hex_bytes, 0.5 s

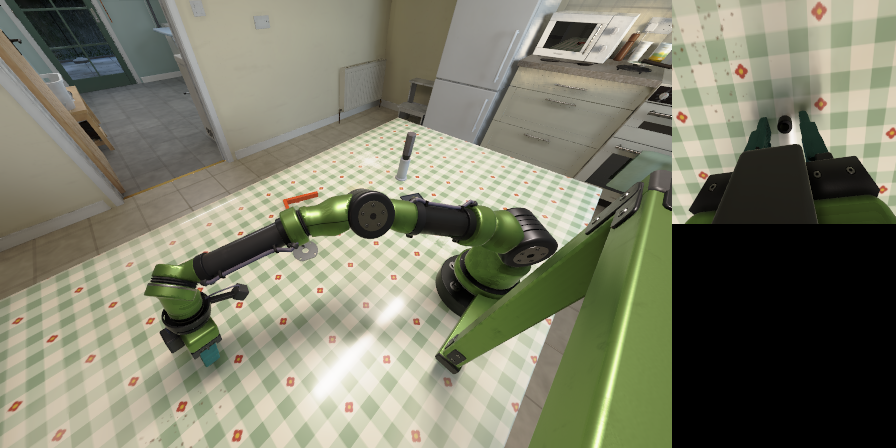R -273 518 133, -14 98 -16, -74 0 67, 42. Camera 547, 0 73 69, 100 0 0

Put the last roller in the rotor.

7E6809858800800800FA0
